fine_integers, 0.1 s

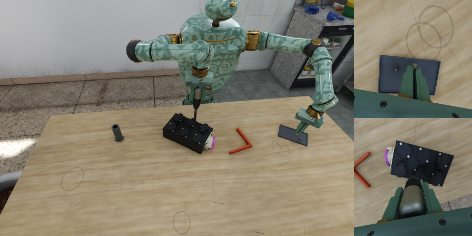R 499 -161 272, 7 -1 -100, -17 -99 0, 34. L 586 383 64, 10 -18 -98, -65 -75 7, 3. Base. Camera 1116 -328 797, -69 8 -72, 12 99 1
49872,-16075,27250,31269,-2602,1107,3441,58558,38306,6380,28113,-10385,2363,302,0,0,0

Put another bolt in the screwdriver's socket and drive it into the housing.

49506,-12636,28527,31247,-2588,1097,2444,57012,33171,6850,26016,-11073,4448,433,-2,2,1
